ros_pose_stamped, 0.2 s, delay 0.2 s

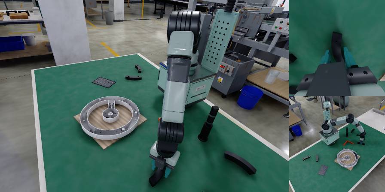R 400 343 31, 0 0 -100, 48 -88 0, 44. Camera 659 572 616, -45 -68 -58, -85 52 6
pose: {position: {x: 0.4002, y: 0.3434, z: 0.0306}, orientation: {x: 0.969, y: 0.246, z: 0.001, w: 0.001}}
gripper: {position: 0.0439}

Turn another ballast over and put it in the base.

pose: {position: {x: 0.4001, y: 0.3434, z: 0.0308}, orientation: {x: 0.970, y: 0.242, z: 0.001, w: 0.001}}
gripper: {position: 0.0003}
